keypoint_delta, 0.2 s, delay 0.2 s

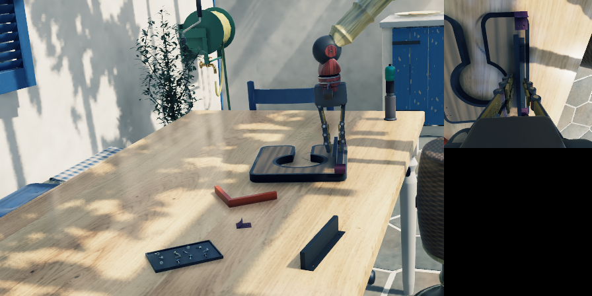R 292 522 1864, 5 100 -2, 98 -5 -19, 24. Base. Camera 591, -2 26 96, 100 8 0

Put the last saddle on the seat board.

R499467501495500501504499500 B500500500
